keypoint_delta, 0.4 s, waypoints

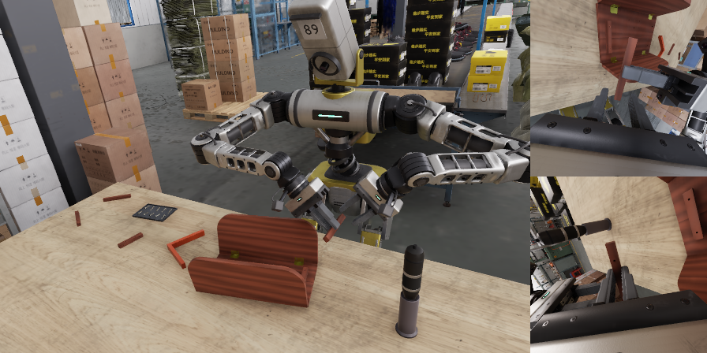R 122 527 771, 60 70 -37, -60 71 37, 12. L 172 505 786, -60 72 36, -61 -70 37, 36. Base. Camera 1462, -4 43 90, 100 10 0

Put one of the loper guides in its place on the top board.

R445476490445558536451530527 L572456473563574461585533448 B500500500
